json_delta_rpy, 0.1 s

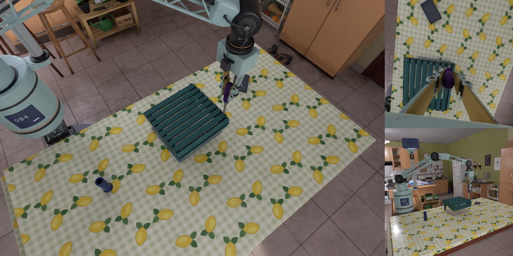R 689 803 339, 0 0 -100, 100 7 0, 30. Base. Camera 1076 345 1050, -41 29 -87, 57 82 0

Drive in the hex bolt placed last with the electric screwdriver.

{"arm": {"grip": 0.00}}
